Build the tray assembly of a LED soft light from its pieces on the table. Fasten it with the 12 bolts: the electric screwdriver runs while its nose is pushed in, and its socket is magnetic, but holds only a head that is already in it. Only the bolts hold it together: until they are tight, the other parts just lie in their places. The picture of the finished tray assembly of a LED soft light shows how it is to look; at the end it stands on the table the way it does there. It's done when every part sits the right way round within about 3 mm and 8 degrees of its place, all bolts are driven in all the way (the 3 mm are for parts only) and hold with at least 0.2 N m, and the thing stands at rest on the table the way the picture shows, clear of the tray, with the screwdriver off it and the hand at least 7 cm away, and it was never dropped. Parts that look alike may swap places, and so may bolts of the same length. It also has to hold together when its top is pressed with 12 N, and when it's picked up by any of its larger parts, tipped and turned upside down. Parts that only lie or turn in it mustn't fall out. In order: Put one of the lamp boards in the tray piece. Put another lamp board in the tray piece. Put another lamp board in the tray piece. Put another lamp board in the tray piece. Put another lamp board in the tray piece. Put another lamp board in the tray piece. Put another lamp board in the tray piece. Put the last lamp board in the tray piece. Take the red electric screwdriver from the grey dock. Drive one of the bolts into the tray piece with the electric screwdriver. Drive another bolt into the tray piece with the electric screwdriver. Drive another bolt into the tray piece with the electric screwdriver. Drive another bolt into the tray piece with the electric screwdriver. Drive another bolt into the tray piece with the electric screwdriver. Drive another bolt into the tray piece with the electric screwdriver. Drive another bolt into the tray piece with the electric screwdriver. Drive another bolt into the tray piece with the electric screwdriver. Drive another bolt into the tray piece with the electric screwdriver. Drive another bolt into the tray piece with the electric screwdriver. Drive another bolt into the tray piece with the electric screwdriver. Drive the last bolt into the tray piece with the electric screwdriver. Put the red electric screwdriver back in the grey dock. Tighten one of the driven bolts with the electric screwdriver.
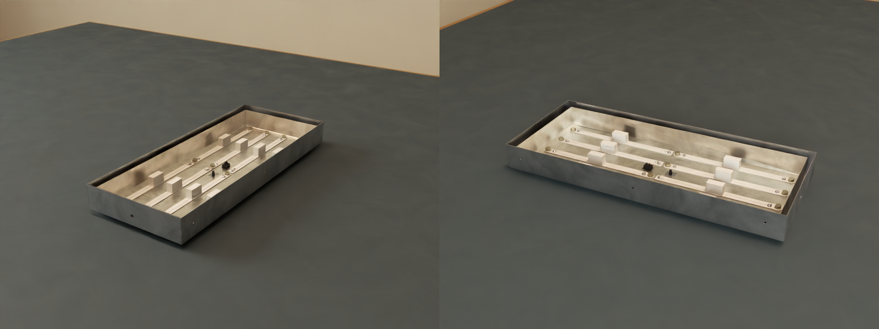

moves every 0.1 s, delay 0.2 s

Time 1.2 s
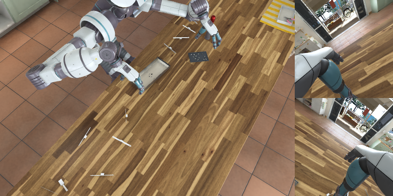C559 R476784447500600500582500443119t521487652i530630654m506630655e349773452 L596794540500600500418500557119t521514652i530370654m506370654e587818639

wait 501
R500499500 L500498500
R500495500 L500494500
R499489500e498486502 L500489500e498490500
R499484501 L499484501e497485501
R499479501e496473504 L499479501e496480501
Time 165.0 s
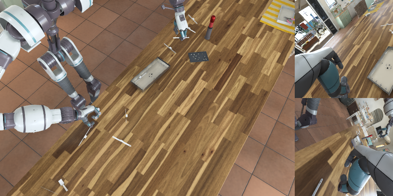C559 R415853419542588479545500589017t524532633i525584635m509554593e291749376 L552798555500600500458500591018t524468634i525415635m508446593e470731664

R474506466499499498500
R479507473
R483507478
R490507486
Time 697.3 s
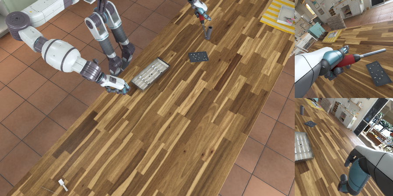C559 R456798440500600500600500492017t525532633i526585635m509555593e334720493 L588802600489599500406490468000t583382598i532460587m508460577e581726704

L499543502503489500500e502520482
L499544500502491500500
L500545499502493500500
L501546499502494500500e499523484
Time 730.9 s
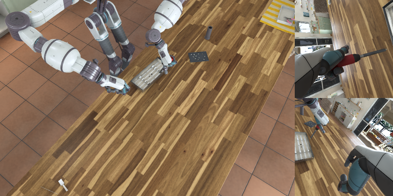C559 R456798440500600500600500492017t525532633i526585635m509555593e334719493 L545814510576562517493481598000t583382598i532460586m508460576e562719609

L444497484490518489500e489531486
L445498483489516490500e487535487
L446501484490514492500e487547490
L450506485492510494500e486560494
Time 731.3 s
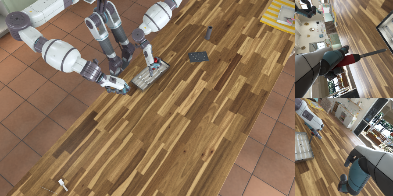C559 R456798440500600500600500492017t525532633i526585635m509555593e334720493 L522810501587548488517494598000t583382598i532460586m508460576e557728602

L456514484495507497500e482570498
L471518487e482563503
L486524493e487552509
L496523499e493538511
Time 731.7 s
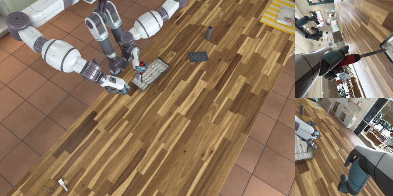C559 R456797440500600500600500492017t525532633i526585635m509555593e334720493 L503813493588540473529501596000t583382598i532460586m508460576e550751599

L500517501e497526510
L501508501
L501504501500501500500
hold
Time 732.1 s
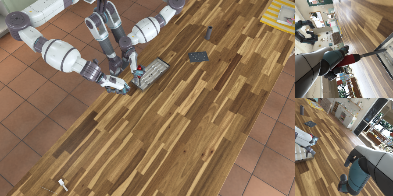C559 R456798440500600500600500492017t525532633i526585635m509555593e334719493 L501821492588539472529502596000t583382598i532460586m508460576e546769602

hold
hold
hold
hold
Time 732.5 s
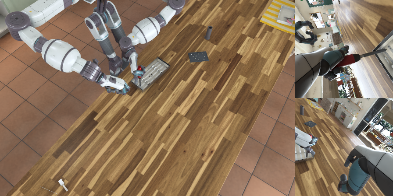C559 R456798440500600500600500492017t525532633i526585635m509555593e334719493 L501822492588539472530502595000t583382598i532460586m508460576e546769602

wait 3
L499499500501500501500
hold
L500499500500500501500
hold
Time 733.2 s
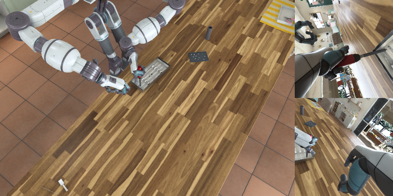C559 R456798440500600500600500492017t525532633i526585635m509555593e334719493 L501822492588539472530501595000t583382598i532460586m508460576e546769602

hold
hold
hold
hold
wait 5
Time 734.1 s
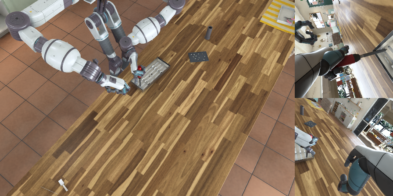C559 R456798440500600500600500492017t525532633i526585635m509555593e334719493 L501822492587539472530501595000t583382598i532460586m508460576e546769603

hold
hold
hold
hold
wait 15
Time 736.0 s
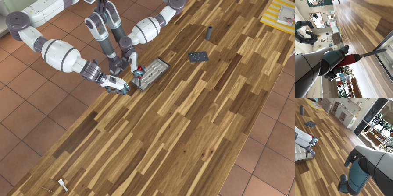C559 R456798440500600500600500492017t525532633i526585635m509555593e334719493 L501822492587539472530501595000t583382598i532460586m508460576e546769603

hold
hold
hold
hold
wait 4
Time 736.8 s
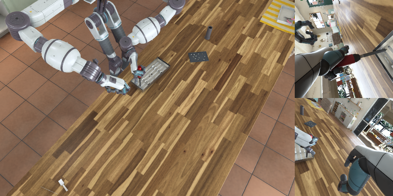C559 R456798440500600500600500492017t525532633i526585635m509555593e334719493 L501822492587539472530501595000t583382598i532460586m508460576e546769603

hold
hold
hold
hold
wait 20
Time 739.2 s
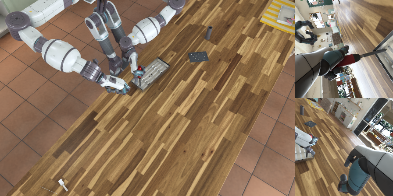C559 R456798440500600500600500492017t525532633i526585635m509555593e334719493 L501822492587539472530501595000t583382598i532460586m508460576e546769603

hold
hold
hold
hold
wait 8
